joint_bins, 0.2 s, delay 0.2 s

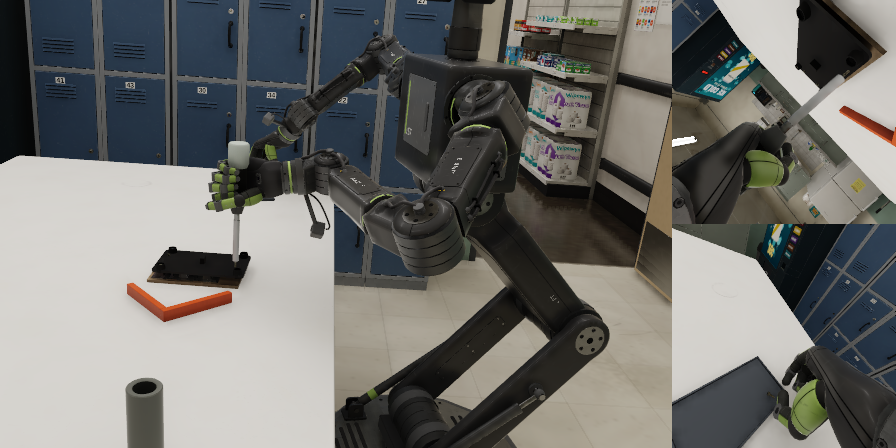R joints 32 102 -65 117 32 -49 113, 361 -535 41, 17 6 -98, 55 -83 4, 0, tips 17 36 106, 19 59 108, 7 44 74, -10 40 66, -21 39 59. L joints 51 47 -73 129 -18 -71 -15, 525 170 182, 86 51 -5, -49 85 17, 0, tips 35 -63 103, 20 -37 69, 5 -36 69, -9 -31 66, -22 -29 64. Torso joints 349. Base. Camera 553 1269 507, -22 -92 -31, -98 21 7

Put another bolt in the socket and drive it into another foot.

128 128 128 128 128 128 128 2 128 128 128 128 128 128 128 128 128 128 128 128 128 128 128 126 127 127 128 124 126 129 0 128 128 128 128 128 128 128 128 128 128 128 128 128 128 128 128 128 128 128
